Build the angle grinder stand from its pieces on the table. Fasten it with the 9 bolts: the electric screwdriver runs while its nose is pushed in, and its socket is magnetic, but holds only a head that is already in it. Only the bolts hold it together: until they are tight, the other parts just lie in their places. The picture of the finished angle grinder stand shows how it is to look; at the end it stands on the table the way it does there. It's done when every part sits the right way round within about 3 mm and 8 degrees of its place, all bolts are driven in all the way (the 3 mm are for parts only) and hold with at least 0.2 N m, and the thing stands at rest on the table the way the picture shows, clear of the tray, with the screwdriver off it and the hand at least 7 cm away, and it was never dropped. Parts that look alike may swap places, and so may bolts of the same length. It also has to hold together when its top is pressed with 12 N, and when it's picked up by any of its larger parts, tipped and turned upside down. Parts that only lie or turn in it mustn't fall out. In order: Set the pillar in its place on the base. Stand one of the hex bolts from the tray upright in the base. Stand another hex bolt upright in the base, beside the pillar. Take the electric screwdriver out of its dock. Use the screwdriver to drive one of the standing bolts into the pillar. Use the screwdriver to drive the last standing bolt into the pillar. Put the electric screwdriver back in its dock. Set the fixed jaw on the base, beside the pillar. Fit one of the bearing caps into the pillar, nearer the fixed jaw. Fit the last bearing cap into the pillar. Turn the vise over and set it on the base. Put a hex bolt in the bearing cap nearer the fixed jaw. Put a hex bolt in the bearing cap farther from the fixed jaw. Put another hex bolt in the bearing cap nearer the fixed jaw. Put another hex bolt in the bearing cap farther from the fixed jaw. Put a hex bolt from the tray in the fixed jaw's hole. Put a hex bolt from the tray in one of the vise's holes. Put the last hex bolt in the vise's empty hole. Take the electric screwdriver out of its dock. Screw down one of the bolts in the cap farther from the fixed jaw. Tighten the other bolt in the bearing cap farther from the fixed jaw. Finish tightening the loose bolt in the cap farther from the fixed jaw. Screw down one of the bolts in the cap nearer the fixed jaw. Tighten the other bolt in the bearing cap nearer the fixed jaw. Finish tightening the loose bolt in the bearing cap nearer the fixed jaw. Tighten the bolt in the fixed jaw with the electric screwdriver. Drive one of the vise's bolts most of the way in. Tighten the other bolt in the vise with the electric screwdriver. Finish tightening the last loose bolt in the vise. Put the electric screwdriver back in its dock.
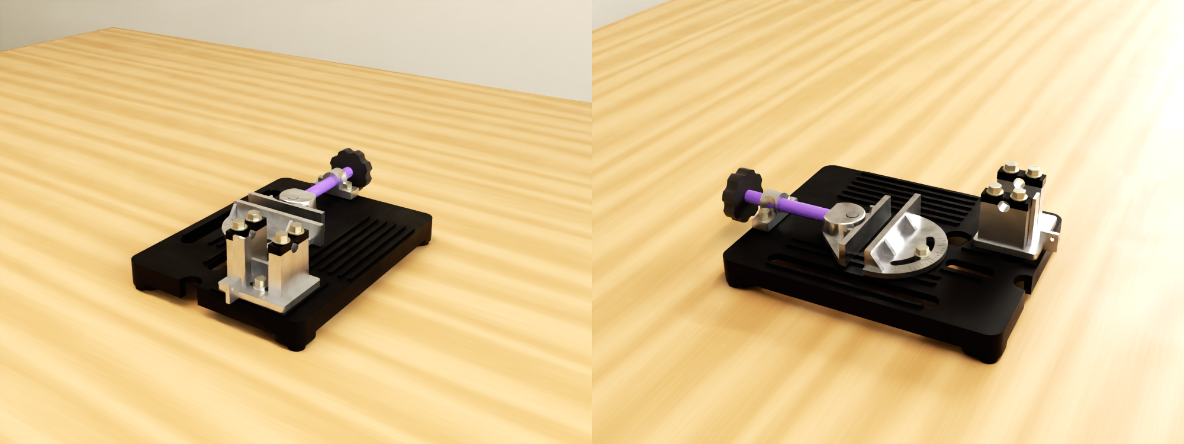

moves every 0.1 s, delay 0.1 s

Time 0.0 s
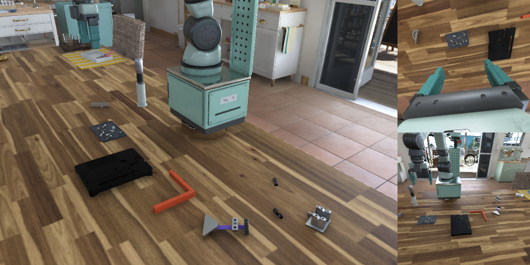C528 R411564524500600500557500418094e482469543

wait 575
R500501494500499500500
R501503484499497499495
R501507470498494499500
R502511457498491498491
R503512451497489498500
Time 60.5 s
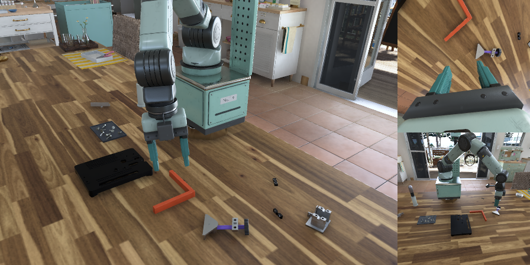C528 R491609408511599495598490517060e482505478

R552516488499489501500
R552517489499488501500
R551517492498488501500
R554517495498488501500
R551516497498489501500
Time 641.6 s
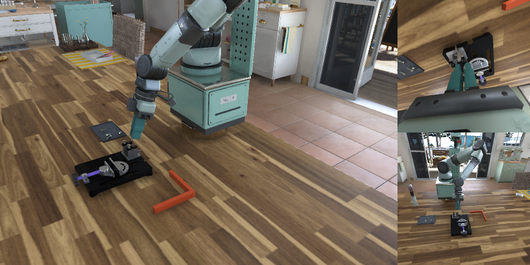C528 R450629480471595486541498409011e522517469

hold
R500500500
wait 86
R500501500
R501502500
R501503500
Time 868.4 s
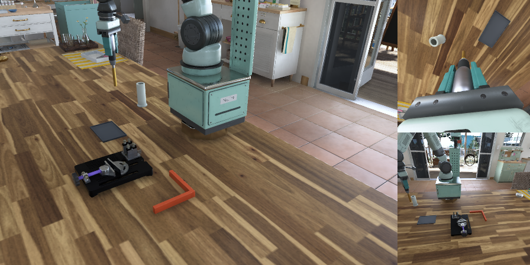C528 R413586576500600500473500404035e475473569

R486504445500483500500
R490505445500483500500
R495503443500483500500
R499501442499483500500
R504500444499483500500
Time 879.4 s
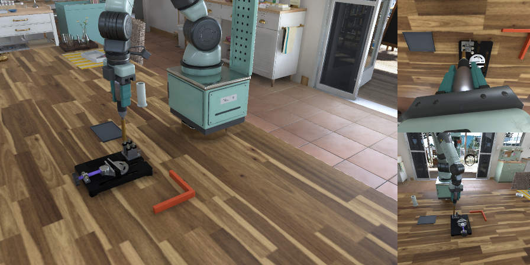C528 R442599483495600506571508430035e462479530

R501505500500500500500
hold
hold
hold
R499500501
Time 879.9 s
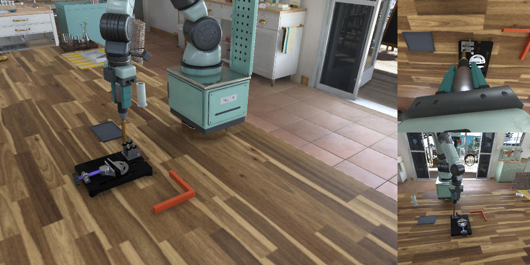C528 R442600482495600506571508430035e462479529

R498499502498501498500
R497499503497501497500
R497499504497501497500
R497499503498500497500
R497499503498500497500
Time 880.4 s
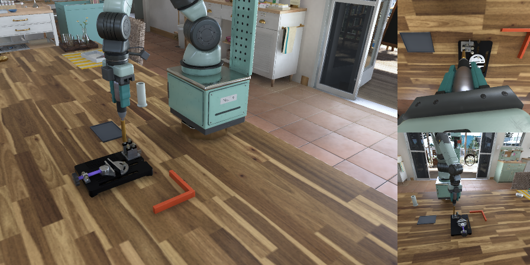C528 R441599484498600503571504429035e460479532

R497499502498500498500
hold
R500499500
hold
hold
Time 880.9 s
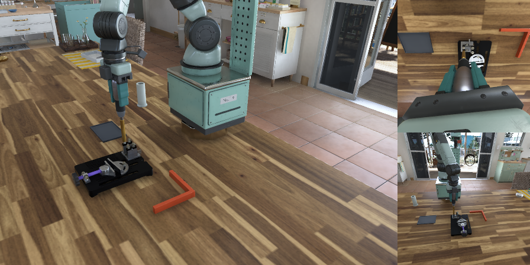C528 R440599485500600501571500429035e459479534

R500499500
hold
hold
hold
hold
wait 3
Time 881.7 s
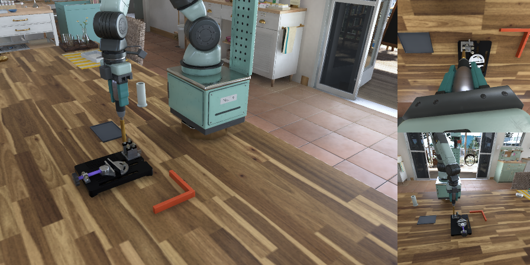C528 R440599485500600501571500429035e459479534

hold
R500501500
R500503500
R500504500
R500504500
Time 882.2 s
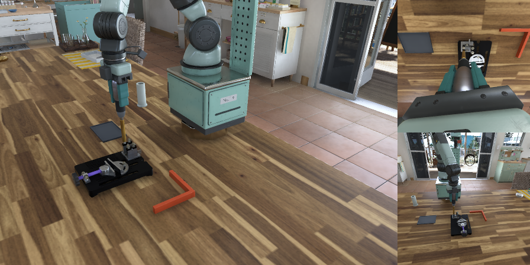C528 R440600485500600501571500429035e459479534

hold
R500503500
hold
R500504500
hold
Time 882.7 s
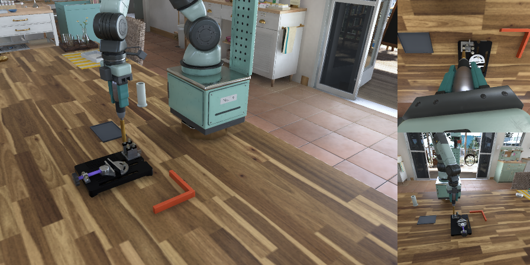C528 R440600484500600501571501429035e459479534

hold
hold
R500504501
hold
hold
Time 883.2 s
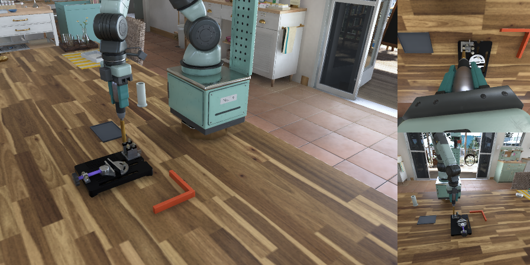C528 R440601485500600501571501429035e459480534

hold
R500503500
Re511497487
hold
hold
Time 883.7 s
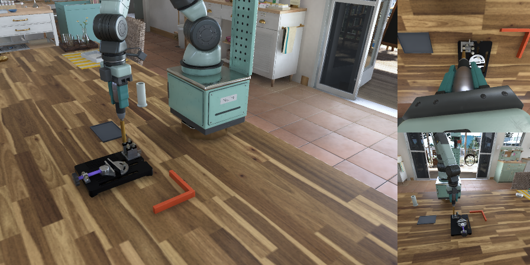C528 R440601485500600501571501429035e462479531

hold
hold
R500500500
R501496500
R501491500
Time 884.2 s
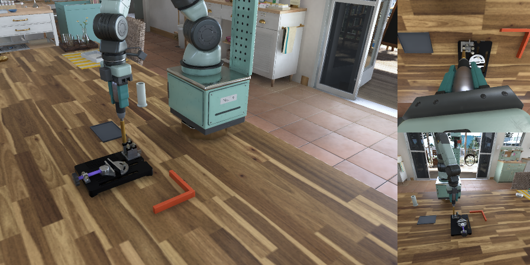C528 R440600484500600501571501429035e462478531

R500484500
R501483500
R503490501
R504496501500499500500
R503499500
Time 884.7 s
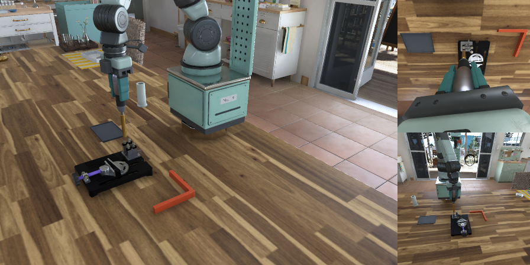C528 R441595485500600501571500429035e466476533

hold
hold
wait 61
R503502503
R506505506
R506507506
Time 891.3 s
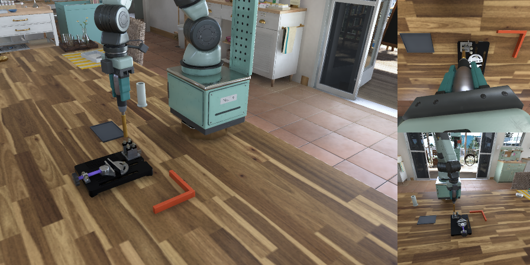C528 R442596485500600500571500430035e466475533

R503506504
R502505502
R501504501
R501503500
R501504500
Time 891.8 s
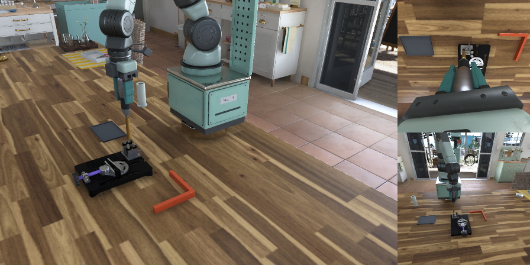C528 R444598487500600500571501430035e466476532

hold
hold
hold
hold
hold
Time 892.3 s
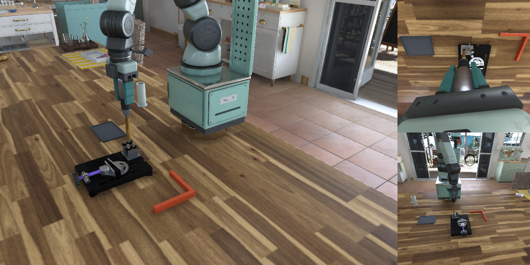C528 R444599487500600501571501430035e465476532

hold
hold
R500501500
hold
R500502500
R501502500
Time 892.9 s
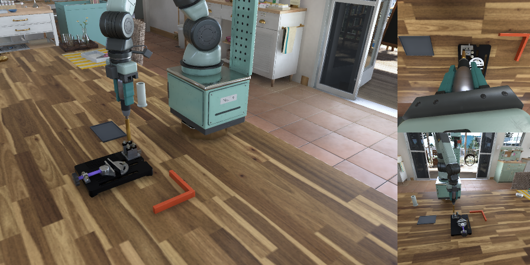C528 R444600487500600501571501430035e465476532

hold
R502502500
R501502501
R500502501
R500503501
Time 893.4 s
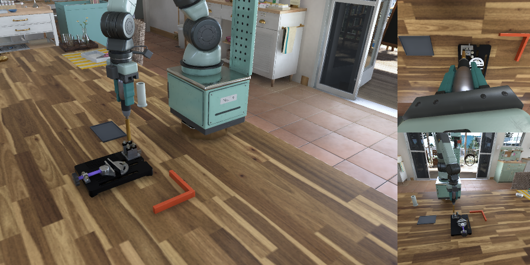C528 R444600487499600500571501430035e465476532

hold
R501502500
hold
hold
hold
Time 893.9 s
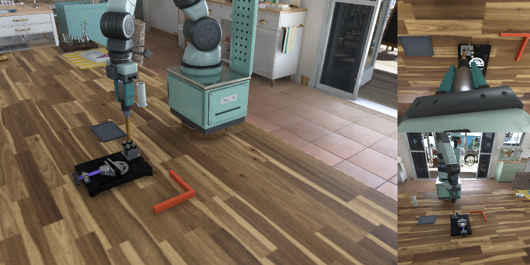C528 R444600487499600501571501430035e465476532

hold
Re505500492
hold
hold
hold
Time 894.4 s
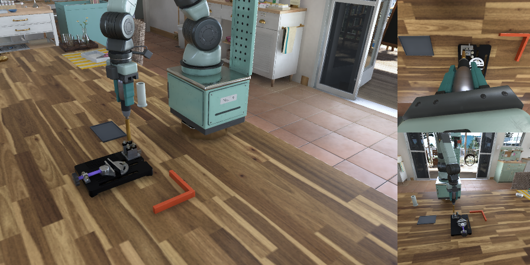C528 R444600487499600501571501430035e467476530

R501503500
hold
R501503500
R501504500
hold
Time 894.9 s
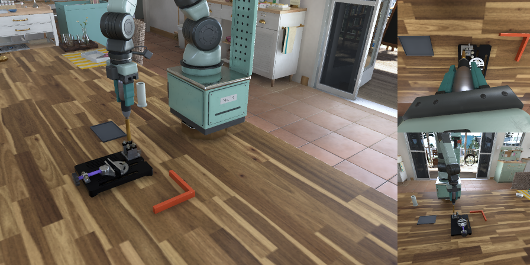C528 R444600487499600501571501430035e467476530

hold
hold
R501504500
hold
hold
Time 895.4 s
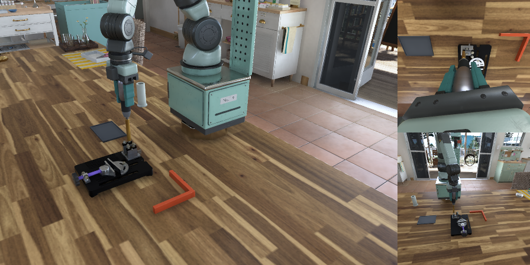C528 R444601487499600501571501430035e467476529

hold
hold
R501504501
hold
hold
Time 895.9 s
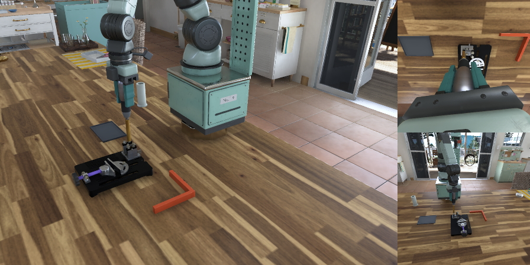C528 R444601487499600500571501430035e466476529

R501503500
R501504500
hold
hold
hold
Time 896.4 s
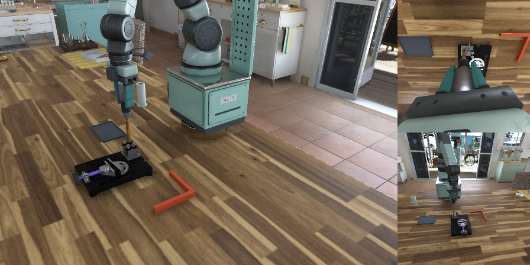C528 R444601487499600501571501430035e466476529

R501504500
hold
hold
hold
hold
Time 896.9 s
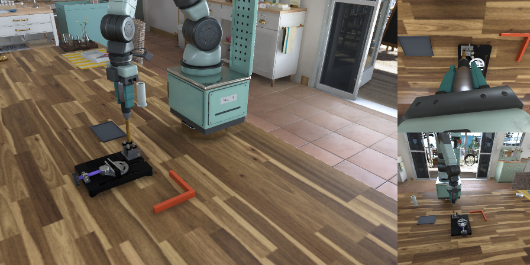C528 R444602487499600501571501430035e466477529

R501504500
hold
hold
hold
hold
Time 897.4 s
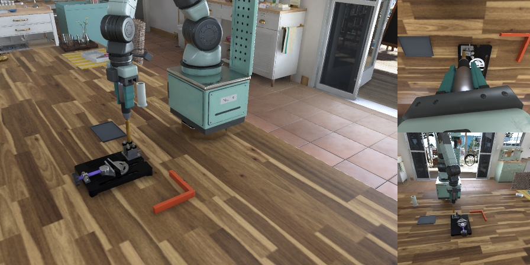C528 R444602487499600501572501431035e466477529

R501504501
hold
hold
hold
R501504500
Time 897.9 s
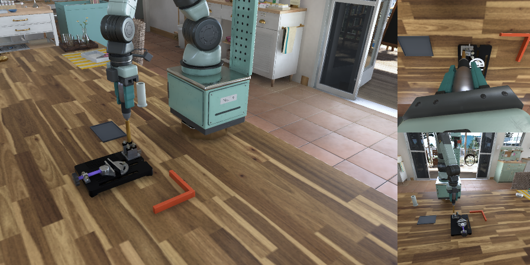C528 R444602487499600501571501430035e466477529

hold
hold
hold
hold
hold
hold
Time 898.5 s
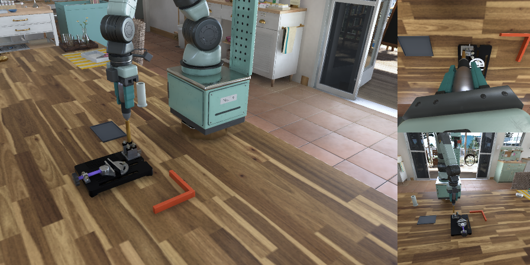C528 R444602487499600501571501430035e466477529

hold
Re516498481
hold
hold
hold
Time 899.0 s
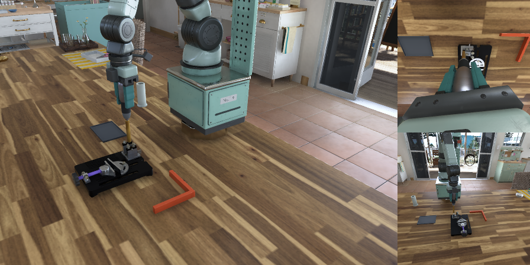C528 R444602487500600501571501430035e471476524

R501503501
R501498501
R501492501
R501488500
R499486499
R493489496
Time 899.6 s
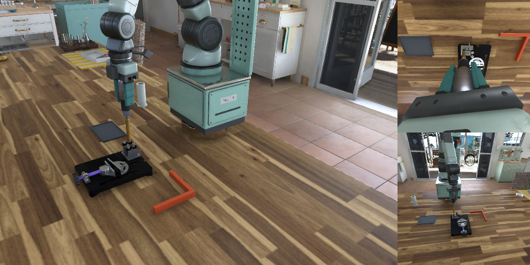C528 R444599487500600500571500430035e472475526

R490495494499501500500
R492502495
R495505497
R498504499
hold
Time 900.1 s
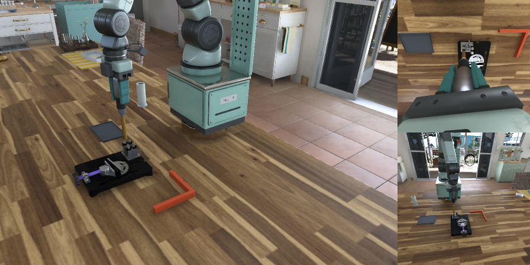C528 R440598485500600500571500429035e471475526

hold
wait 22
R500500500
R500502500
R499504500
R499505500
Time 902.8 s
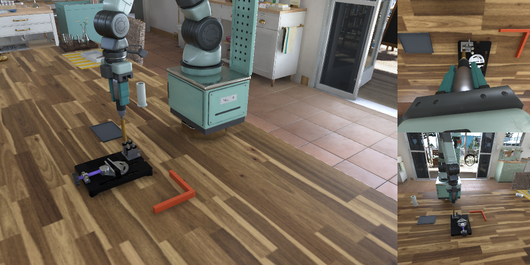C528 R440599485500600500571500429035e470476526

R500505500
hold
hold
hold
R500502501
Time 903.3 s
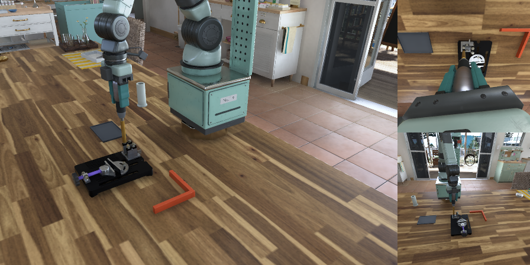C528 R440600485500600500571500429035e469476525

R500503501
R500504500
R501503500
hold
R501503501
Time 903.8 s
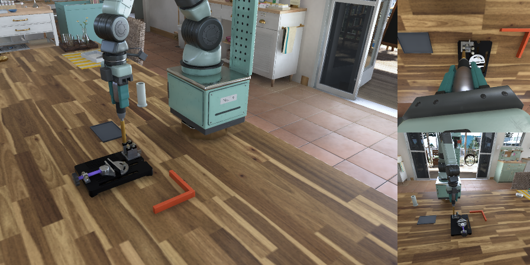C528 R440601485500600500571500429035e469476524

R500504501500500500500
hold
hold
R500503500
hold
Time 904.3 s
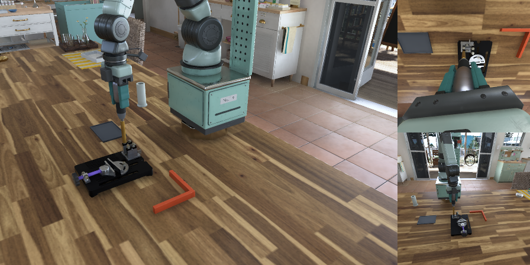C528 R440601485500600499571500429035e469477524

R501504500
hold
R500503501
R500503501
hold
